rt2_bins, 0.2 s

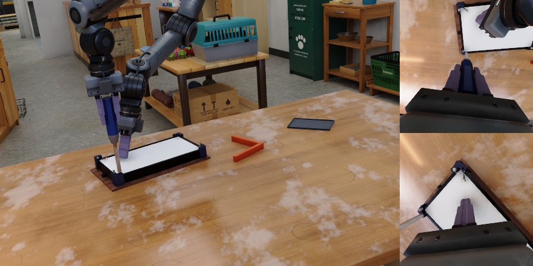R 490 47 49, 30 10 -95, -26 -95 -18, 0. L 512 171 207, 0 1 -100, -100 -4 0, 30. Base. Camera 534 1400 583, -20 -92 -35, -96 24 -10

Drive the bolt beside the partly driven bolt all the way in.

0 128 128 128 128 128 128 249 129 127 134 128 128 128 255 128 128 128
